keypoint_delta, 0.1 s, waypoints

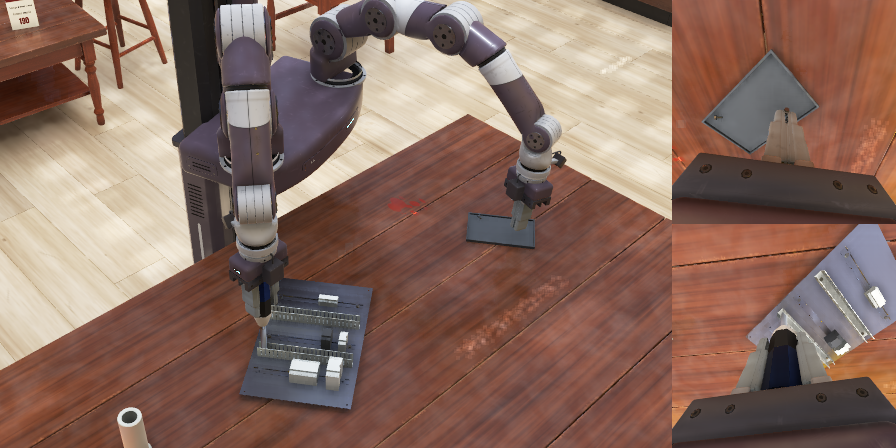R -125 1073 1078, 0 100 0, 68 0 74, 33. L 403 1172 1424, -7 100 -4, 47 -1 -88, 2. Base. Camera 1218, 0 64 77, 100 -1 0

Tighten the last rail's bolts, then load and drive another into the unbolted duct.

R499502501523500523480500476 L500501499498499505502499497 B500500500
